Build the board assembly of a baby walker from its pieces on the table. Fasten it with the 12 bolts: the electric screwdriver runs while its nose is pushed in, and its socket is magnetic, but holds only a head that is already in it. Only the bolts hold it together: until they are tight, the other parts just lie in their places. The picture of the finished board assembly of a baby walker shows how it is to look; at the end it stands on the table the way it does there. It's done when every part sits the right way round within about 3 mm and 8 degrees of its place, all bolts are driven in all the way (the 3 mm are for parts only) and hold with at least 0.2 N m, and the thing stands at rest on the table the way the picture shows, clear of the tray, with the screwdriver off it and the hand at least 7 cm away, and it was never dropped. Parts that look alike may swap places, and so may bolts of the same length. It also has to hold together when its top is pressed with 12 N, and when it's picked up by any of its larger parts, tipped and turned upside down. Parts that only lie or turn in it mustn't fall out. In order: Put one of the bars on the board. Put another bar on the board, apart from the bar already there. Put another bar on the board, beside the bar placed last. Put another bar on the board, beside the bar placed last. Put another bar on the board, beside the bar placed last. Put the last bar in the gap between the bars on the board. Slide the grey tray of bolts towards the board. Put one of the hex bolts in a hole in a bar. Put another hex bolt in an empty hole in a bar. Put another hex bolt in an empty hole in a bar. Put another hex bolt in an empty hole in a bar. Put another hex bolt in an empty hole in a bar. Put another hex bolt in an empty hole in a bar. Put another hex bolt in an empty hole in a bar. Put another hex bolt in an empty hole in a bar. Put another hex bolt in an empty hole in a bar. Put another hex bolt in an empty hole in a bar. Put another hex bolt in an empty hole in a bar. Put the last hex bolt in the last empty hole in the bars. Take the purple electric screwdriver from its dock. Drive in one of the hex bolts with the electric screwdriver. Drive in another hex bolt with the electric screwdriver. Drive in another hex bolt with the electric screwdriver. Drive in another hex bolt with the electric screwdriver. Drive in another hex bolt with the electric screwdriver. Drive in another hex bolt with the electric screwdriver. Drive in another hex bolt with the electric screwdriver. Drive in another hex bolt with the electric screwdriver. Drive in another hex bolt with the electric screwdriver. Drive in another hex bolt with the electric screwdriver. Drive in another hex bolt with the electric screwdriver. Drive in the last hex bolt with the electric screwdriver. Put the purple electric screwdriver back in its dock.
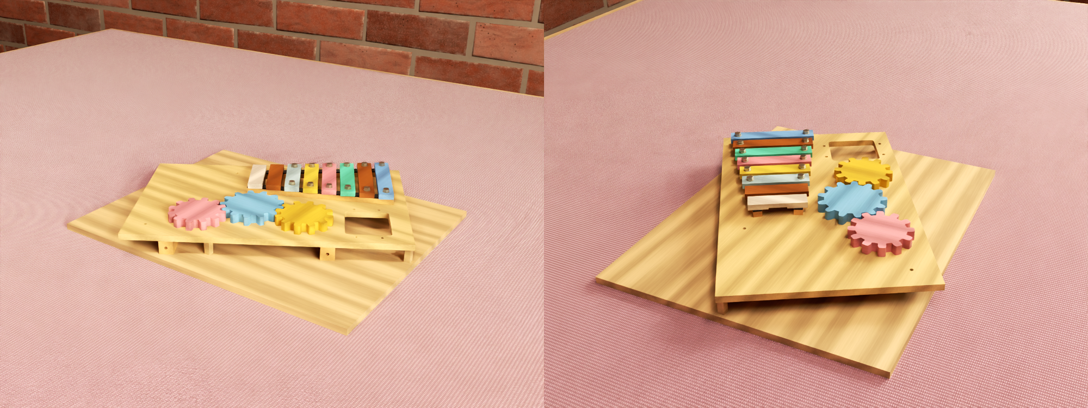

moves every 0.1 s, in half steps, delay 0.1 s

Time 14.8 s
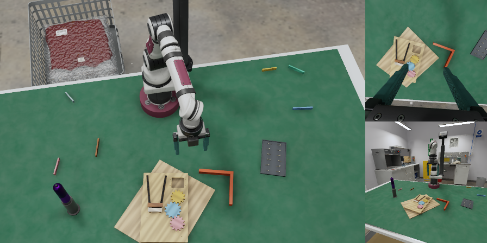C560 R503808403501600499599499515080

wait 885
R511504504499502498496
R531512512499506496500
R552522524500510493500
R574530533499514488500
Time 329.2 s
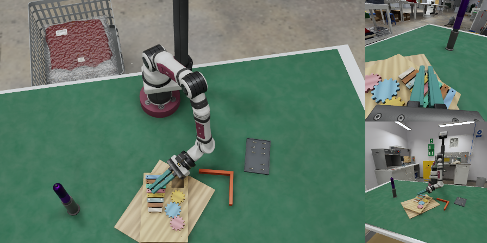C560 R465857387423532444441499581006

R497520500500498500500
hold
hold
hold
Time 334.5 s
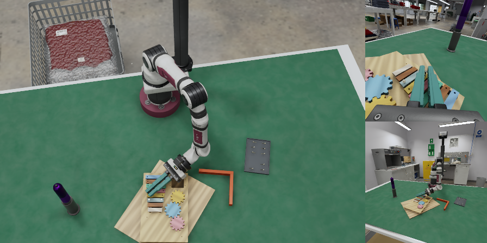C560 R464862387424528442439497579006

R500506500
R500508500
R500508500
R500506500
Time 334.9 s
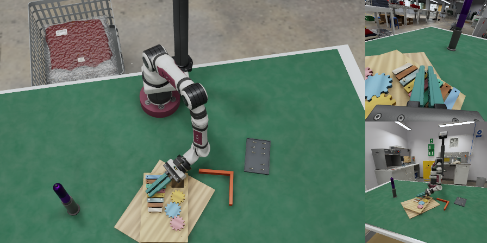C560 R464863387424529442439497579006

R500504500
hold
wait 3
R500502500500500500514
R500502500500500500507
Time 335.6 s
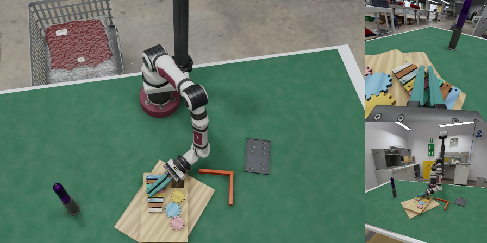C560 R464864387424528442439498579006

hold
hold
hold
hold
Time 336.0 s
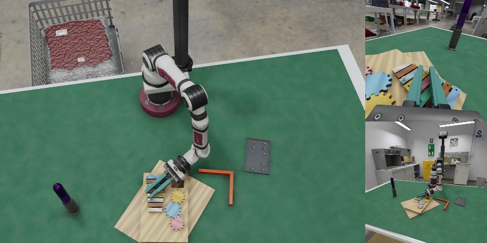C560 R464864387424528442439498579013

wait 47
R502492499
R503478500502500499497
R518470507501504492506
R542470516504510482500
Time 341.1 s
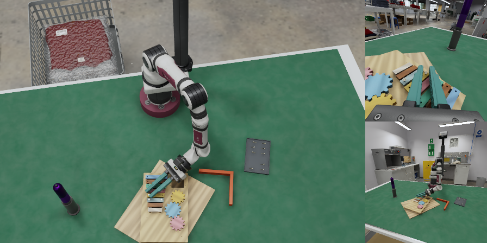C560 R464862387424529442438497579013

R567478527507516472500
R585486534506522464500
R594494540508524460500
R598498542509524458500
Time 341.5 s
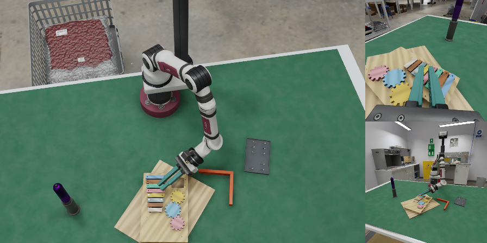C560 R477857392426546451448506585009

R599502544509524458500
R599506544509524458500
R600508545508524457500
R601510550508524457500
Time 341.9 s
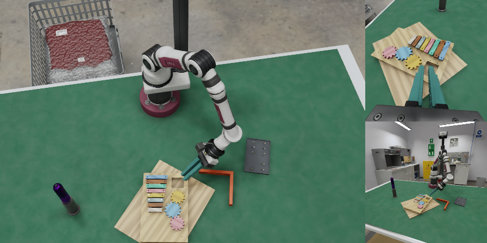C560 R499858402436569466466514593009

R601510550510524456500
R603512548510524456500
R603514548510524456500
R601514550511522457500
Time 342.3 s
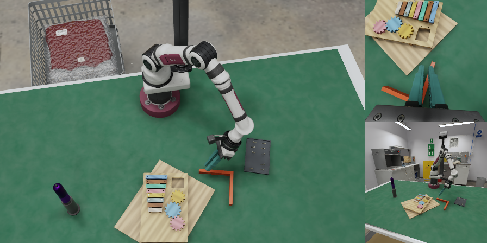C560 R521860412456588480488517598009

R602516551509522458500
R602518551508524457500
R599522554510524456500
R595524552510522456500
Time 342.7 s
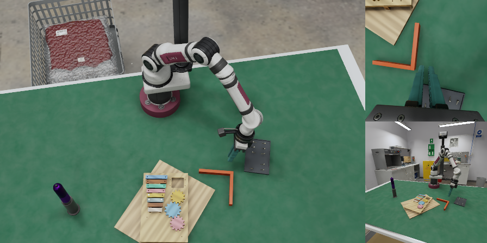C560 R543863423482598490509512599009

R584526547509520461500
R566530539507516470500
R542530524505510479500
R518530511502504489500
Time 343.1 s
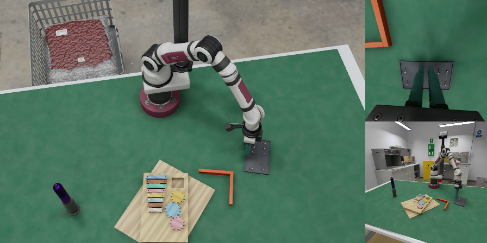C560 R561869433507600496525502597009

R505520504
R501508502
R500502500
hold
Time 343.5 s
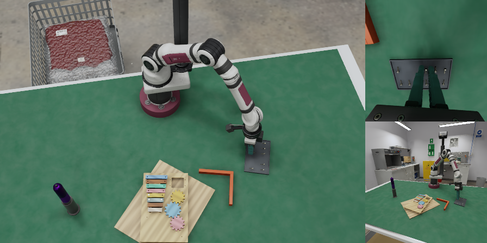C560 R563873434512599496527500596009

hold
hold
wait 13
R503500500
R503502500
